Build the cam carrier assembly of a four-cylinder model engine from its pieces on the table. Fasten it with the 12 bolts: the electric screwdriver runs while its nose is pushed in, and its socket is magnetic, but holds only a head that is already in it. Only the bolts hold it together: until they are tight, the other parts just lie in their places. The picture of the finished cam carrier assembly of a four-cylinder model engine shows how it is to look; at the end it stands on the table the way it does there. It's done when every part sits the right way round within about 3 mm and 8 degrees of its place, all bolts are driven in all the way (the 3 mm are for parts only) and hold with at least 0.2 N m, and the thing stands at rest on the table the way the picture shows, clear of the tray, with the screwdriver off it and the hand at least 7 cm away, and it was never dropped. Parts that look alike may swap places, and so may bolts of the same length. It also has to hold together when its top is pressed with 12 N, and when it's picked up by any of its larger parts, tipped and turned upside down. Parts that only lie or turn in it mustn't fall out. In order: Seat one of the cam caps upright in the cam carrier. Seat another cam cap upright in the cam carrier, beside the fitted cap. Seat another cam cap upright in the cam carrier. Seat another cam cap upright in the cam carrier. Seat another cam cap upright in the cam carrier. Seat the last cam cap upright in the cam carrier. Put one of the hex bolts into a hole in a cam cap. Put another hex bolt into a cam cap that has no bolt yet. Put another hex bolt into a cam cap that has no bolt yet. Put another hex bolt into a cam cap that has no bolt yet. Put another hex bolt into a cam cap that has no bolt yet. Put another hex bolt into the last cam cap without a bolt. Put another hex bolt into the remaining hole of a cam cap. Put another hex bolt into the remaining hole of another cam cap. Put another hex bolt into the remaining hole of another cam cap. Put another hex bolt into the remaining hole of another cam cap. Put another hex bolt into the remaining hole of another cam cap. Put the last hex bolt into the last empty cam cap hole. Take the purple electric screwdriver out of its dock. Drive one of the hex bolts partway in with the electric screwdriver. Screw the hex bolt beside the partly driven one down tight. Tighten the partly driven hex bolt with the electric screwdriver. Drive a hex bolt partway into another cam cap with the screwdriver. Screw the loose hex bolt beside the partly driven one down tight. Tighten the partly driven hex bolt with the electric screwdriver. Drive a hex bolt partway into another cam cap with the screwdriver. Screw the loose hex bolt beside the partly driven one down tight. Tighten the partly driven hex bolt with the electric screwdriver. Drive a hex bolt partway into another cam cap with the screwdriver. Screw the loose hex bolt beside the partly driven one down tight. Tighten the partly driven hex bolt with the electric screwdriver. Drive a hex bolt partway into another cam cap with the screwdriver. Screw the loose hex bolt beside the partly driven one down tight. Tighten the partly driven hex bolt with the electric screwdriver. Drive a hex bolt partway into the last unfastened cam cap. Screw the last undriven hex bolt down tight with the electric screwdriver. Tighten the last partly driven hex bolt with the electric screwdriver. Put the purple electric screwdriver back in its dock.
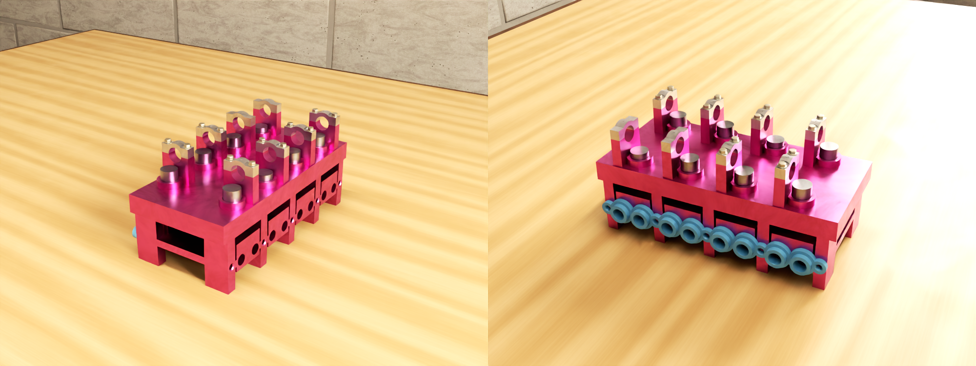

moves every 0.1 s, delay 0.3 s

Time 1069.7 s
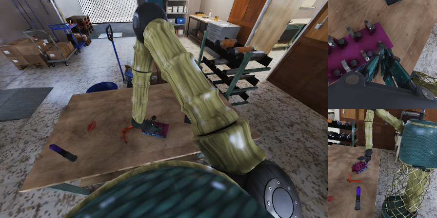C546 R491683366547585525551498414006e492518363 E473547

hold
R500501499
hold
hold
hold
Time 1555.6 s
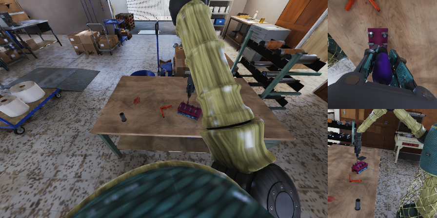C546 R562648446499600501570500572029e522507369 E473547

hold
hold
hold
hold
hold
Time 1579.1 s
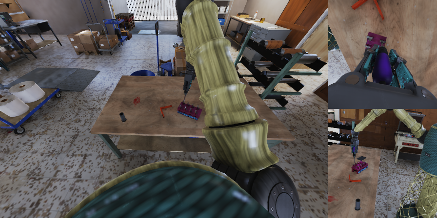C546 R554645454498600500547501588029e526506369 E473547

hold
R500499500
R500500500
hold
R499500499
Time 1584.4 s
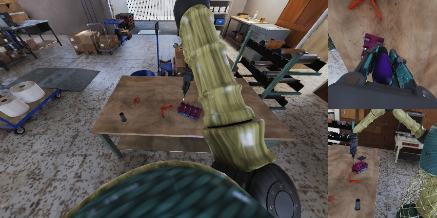C546 R553648457499600500547500588029e525510372 E473547

hold
hold
hold
hold
hold
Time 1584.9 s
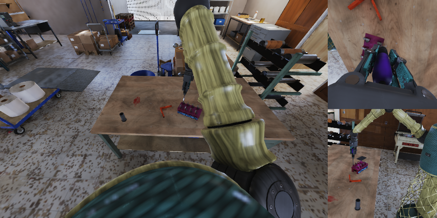C546 R553648457499600500547500588029e526510372 E473547

hold
hold
hold
hold
hold
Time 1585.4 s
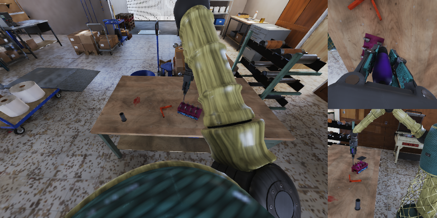C546 R553648457499600500547500588029e526510372 E473547

hold
hold
hold
hold
hold
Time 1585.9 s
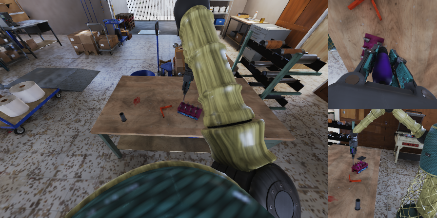C546 R553648457499600500547500588029e526510372 E473547

hold
hold
hold
hold
hold
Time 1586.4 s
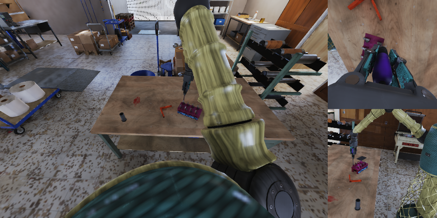C546 R553648457499600500547500588029e526510372 E473547

hold
hold
hold
R500498499
R500495498
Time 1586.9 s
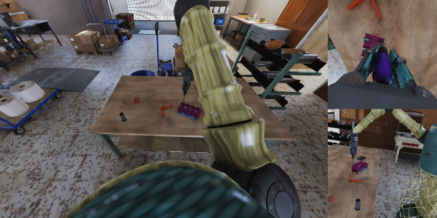C546 R553648457499600500547500588029e526510372 E473547

R500491496
R499487494
R499487492499500500500
R498493493
hold
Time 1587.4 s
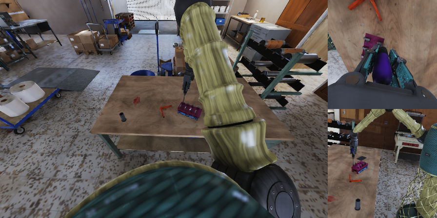C547 R553646455499600500547500588029e525507369 E473547

hold
R500499499
hold
hold
hold
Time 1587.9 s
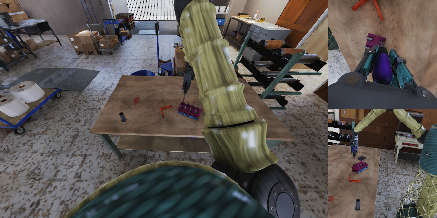C547 R553645454499600500547501588029e525506369 E473547

hold
hold
hold
hold
hold
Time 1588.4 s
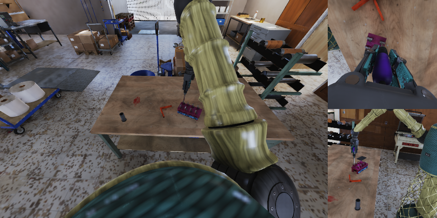C546 R553644454499600500547501588029e525506369 E473547

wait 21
R498498498
R495498495
R493499494
R494501494
R497502496
R499501498
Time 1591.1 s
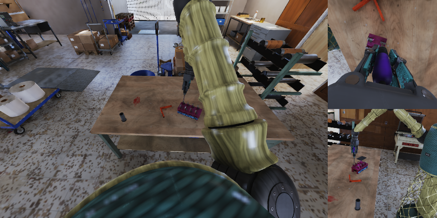C546 R552644452499600500547501588029e524505368 E473547

R500500499
hold
R499499499
R499499499
hold
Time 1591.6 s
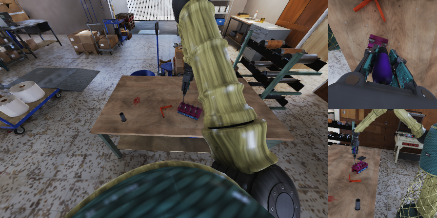C546 R551646451499600500547501588029e524505368 E473547

R500499499
R500500499
hold
R499499499
hold
R500499499
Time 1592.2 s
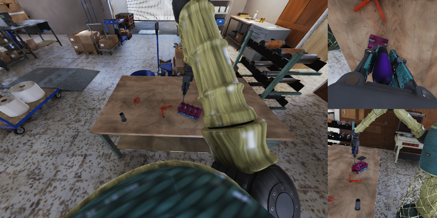C546 R551646451499600500547501588029e524506368 E473547

hold
hold
hold
hold
hold
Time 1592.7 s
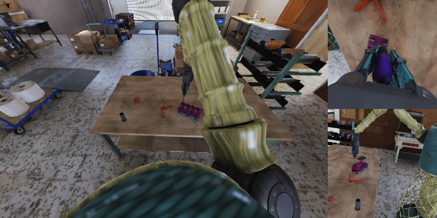C546 R551646451499600500547500588029e524505368 E473547

hold
hold
hold
R499499499500501500500
R499499500500503500500
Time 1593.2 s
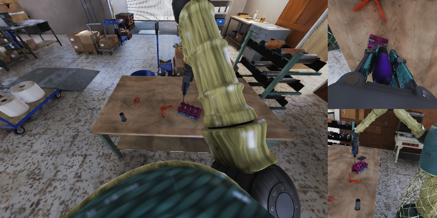C546 R551646451499600500547500588029e524505368 E473547

R499499500500506500500
R499499500500507500500
R499499500500507500500
R499499500500508500500
R499500500500508500500
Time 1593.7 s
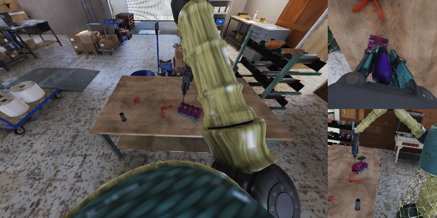C546 R551646451499600500552500585029e522506368 E473547

R500500499500507500500
R500500499500507500500
R500500499500507500500
R500499500500507500500
hold
